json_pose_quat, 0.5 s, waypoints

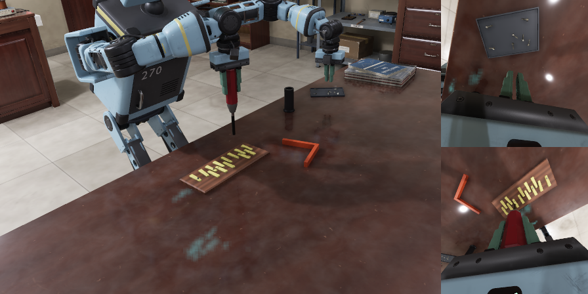R 555 -54 266, 0 -1 -100, -35 -94 1, 33. L 498 577 96, -1 2 -100, 96 28 0, 9. Base. Camera 1437 -889 731, -66 58 -48, 69 72 -8
{"right": {"position": [0.555, -0.054, 0.266], "rotation": [0.004, 0.984, -0.178, -0.002], "gripper": 0.033}, "left": {"position": [0.498, 0.577, 0.096], "rotation": [0.007, -0.601, -0.799, -0.005], "gripper": 0.009}, "base": [0.000, 0.000, 0.000]}

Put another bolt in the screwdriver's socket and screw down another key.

{"right": {"position": [0.555, -0.054, 0.267], "gripper": 0.000}, "left": {"position": [0.478, 0.609, 0.047], "rotation": [0.000, -0.460, -0.888, 0.003]}}
